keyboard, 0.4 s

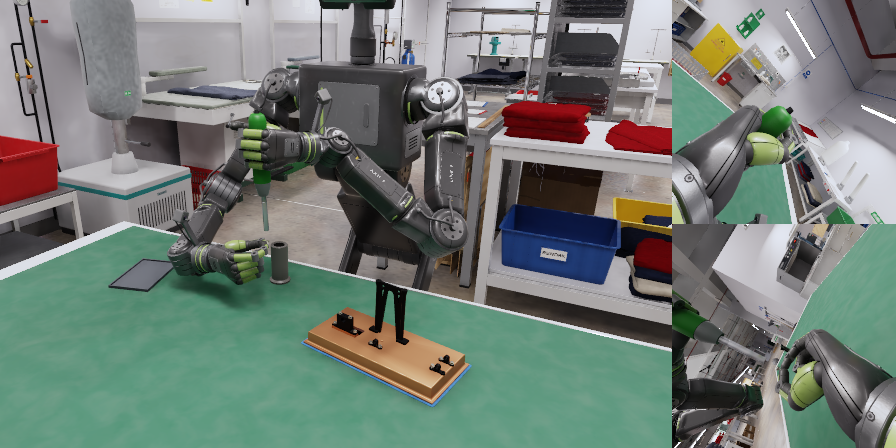R -126 426 989, 96 -25 14, 14 0 -99, 0, tips 17 39 106, 19 52 108, 7 44 71, -10 41 63, -22 39 57. L -202 205 995, -100 -6 6, 5 13 99, 0, tips 35 -63 103, 20 -36 70, 5 -35 69, -9 -31 65, -22 -30 63. Base. Camera 562, 0 36 93, 100 -1 0

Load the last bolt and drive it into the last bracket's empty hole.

R> w1 L> a1 f8 w1
